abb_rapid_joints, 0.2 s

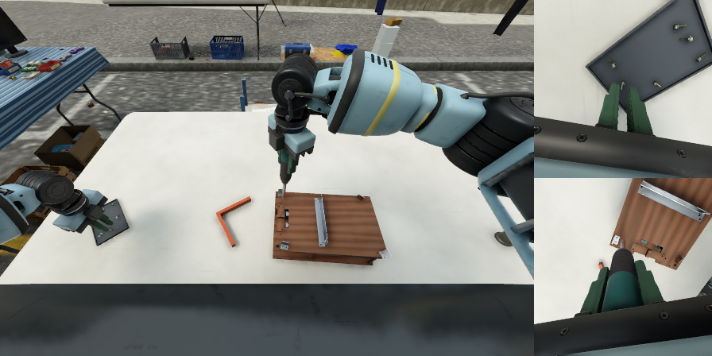R joints 108 19 -85 92 -91 95 -48, 489 -51 248, 1 -1 -100, -86 -51 0, 32. L joints 60 74 -62 91 77 -70 -83, 414 514 40, -1 0 -100, 99 -15 0, 11. Torso joints 461. Base. Camera 155 0 611, 62 0 -78, 0 -100 0
T_ROB_R: MoveAbsJ [108.4,19.0,-85.3,91.9,-91.4,94.8,-47.8], vmax, fine, tool0;
T_ROB_R: g_MoveTo 32.4;
T_ROB_L: MoveAbsJ [60.3,74.2,-62.4,91.0,77.1,-70.1,-82.9], vmax, fine, tool0;
T_ROB_L: g_MoveTo 11.3;
Set_torso [460.6];
Set_base [0.0,0.0,0.0];

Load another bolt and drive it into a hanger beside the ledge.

T_ROB_R: MoveAbsJ [109.5,18.9,-84.5,91.8,-90.3,96.0,-47.8], vmax, fine, tool0;
T_ROB_R: g_MoveTo 0.0;
Set_base [-0.1,0.2,0.0];
